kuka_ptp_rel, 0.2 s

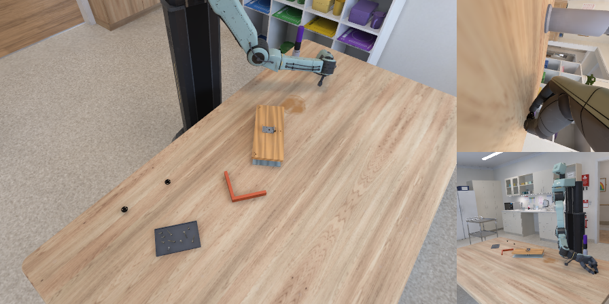R joints -60 25 59 68 -72 -159, 225 655 14, -4 87 -49, -100 -3 2, 7, tips 19 37 149, 21 75 150, 8 53 86, -13 49 76. Torso joints 604. Base. Camera 1158 -508 945, -55 30 -78, 48 88 0

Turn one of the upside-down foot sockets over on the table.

PTP_REL {A1 0.45, A2 -0.92, A3 1.21, A4 0.19, A5 -0.78, A6 0.00}
GRIP(8.7)
SET_thumb({thumb_x -0.3, thumb_y -1.4, thumb_z 0.1})
SET_index({index_x -0.5, index_y 2.8, index_z -0.4})
